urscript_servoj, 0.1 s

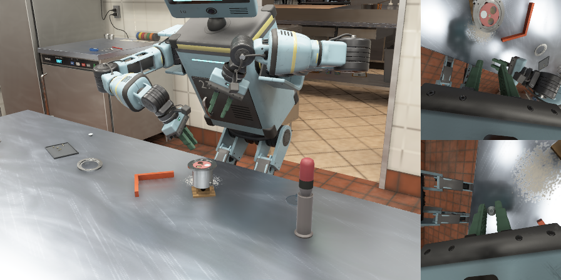R joints 108 16 -93 100 -71 68 -30, 358 60 95, -43 35 -83, 88 37 -30, 17. L joints 143 67 -103 123 118 -72 80, 415 218 254, 1 -44 -90, 45 -80 40, 30. Torso joints 385. Base. Camera 1439 1007 630, -73 -59 -34, -62 79 -3
servoj([1.8925, 0.2769, -1.6274, 1.7457, -1.2392, 1.1947, -0.5210]) # right
rq_move(215) # right
servoj([2.5011, 1.1609, -1.7902, 2.1455, 2.0604, -1.2530, 1.4031]) # left
rq_move(185) # left
set_torso([0.385])
set_base([0.000, 0.000, 0.0000])

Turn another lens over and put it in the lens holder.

servoj([1.8994, 0.3659, -1.6232, 1.8073, -1.2150, 1.0984, -0.1882]) # right
rq_move(221) # right
servoj([2.4372, 1.1707, -1.7645, 2.1537, 2.0960, -1.1408, 1.3113]) # left
set_base([0.000, 0.000, 0.0001])
